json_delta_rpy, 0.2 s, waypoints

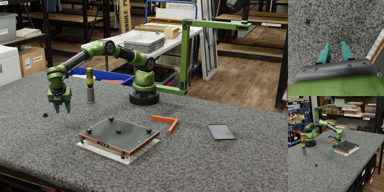R 490 -170 99, -38 -19 -91, -45 90 -1, 38. Camera 1615 794 731, -84 -41 -36, -44 90 1

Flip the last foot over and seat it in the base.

{"arm": {"position": {"x": -8.1, "y": -24.9, "z": -0.5}, "rotation": {"roll": -3.1, "pitch": 5.8, "yaw": 6.0}}}
